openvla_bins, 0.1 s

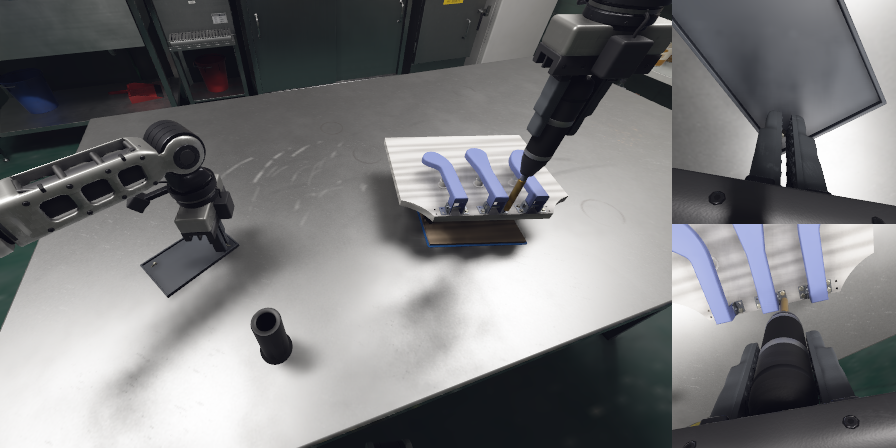R 294 -134 405, 0 67 74, 100 -3 2, 37. L -218 35 568, 2 67 74, -7 -74 67, 6. Base. Head -4 48. Camera 1221, 0 -67 -74

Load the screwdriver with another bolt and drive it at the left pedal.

128 128 128 128 128 128 62 127 128 128 128 128 128 0 128 128 128 128 128
